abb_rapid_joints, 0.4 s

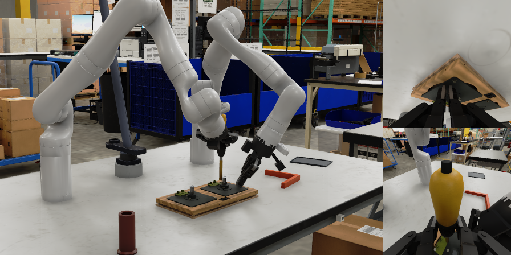R joints 22 46 3 98 -66 74 -37, 383 70 933, -44 76 -49, 87 50 0, 30. L joints 36 53 38 96 -54 75 -17, 441 110 813, -35 -36 -87, 70 -71 1, 4. Camera 1469 -1156 1275, -69 70 -18, 71 71 1
T_ROB_R: MoveAbsJ [22.0,45.9,3.3,98.2,-65.9,73.9,-36.6], vmax, fine, tool0;
T_ROB_R: g_MoveTo 30.3;
T_ROB_L: MoveAbsJ [35.7,52.7,38.5,96.1,-54.3,75.1,-16.6], vmax, fine, tool0;
T_ROB_L: g_MoveTo 4.2;

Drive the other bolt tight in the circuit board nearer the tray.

T_ROB_R: MoveAbsJ [22.1,44.8,3.3,97.9,-65.5,74.5,-37.8], vmax, fine, tool0;
T_ROB_R: g_MoveTo 0.1;
T_ROB_L: MoveAbsJ [35.8,53.3,38.3,96.3,-54.6,74.4,-16.4], vmax, fine, tool0;
T_ROB_L: g_MoveTo 5.5;
